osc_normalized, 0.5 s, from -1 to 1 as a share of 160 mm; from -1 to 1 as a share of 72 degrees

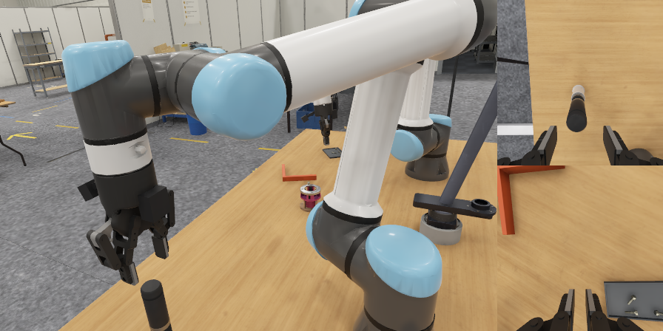R 455 -422 103, -16 17 -97, 45 -87 -22, 13. L 386 667 283, 1 0 -100, 0 -100 0, 56. Camera 34 938 586, 48 -79 -38, -87 -49 -8

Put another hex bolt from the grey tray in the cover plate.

[0.012, -0.468, -0.178, -0.128, -0.088, -0.259, 0.69, 0.000, 0.000, 0.000, 0.000, 0.000, 0.000, -0.31]
